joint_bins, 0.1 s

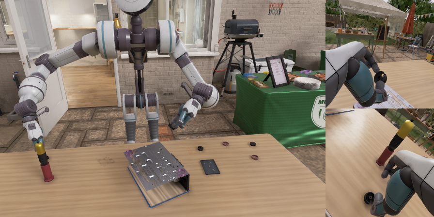R joints -36 63 23 106 86 -37 -30, 410 -573 76, 1 6 -100, 93 36 4, 29, tips 24 24 133, 24 92 135, 9 54 93. L joints 25 33 -13 116 54 -52 31, 666 125 307, 18 -69 -70, -95 6 -31, 14, tips 24 -33 134, 26 -81 135, 9 -55 83. Torso joints 557. Base. Camera 1485 -25 782, -90 12 -42, 13 99 -1

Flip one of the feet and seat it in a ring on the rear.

128 128 128 126 128 127 127 61 128 128 128 128 128 128 128 128 128 130 128 126 127 123 125 129 24 128 128 128 128 128 128 128 128 129 128 128 128 128
